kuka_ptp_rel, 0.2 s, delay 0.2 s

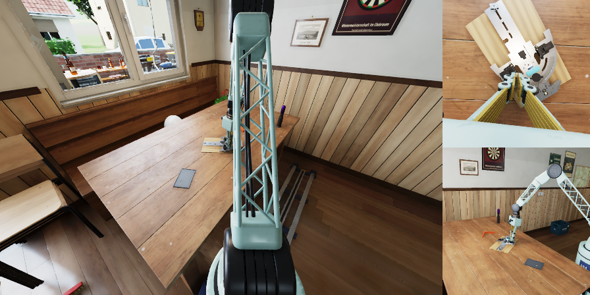R joints 57 41 104 8 31 -55, 483 -646 808, 10 -2 -99, -16 -99 0, 5. Torso joints 12. Base. Head -56 37. Camera 28 138 1456, 45 -67 -60, -83 -56 0

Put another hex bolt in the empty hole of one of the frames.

GRIP(19.6)
